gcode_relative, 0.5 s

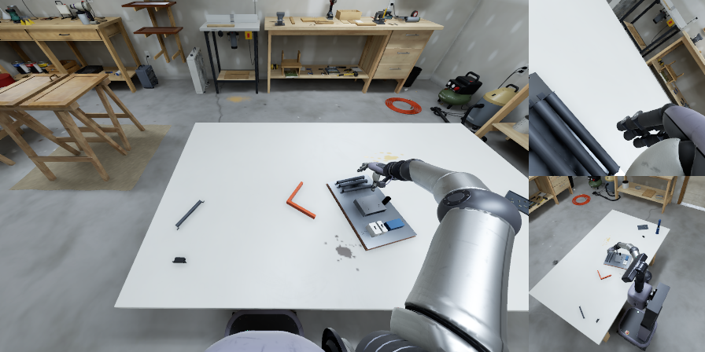R 608 -426 849, 6 1 -100, 97 24 7, 81, tips 13 -11 103, 17 89 104, 3 89 105, -11 90 102. Base. Head 0 50. Camera 129 -3 1435, 65 0 -76, 0 -100 0

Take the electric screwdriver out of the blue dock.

G91 G1 X-0.6 Y0.8 Z58.9
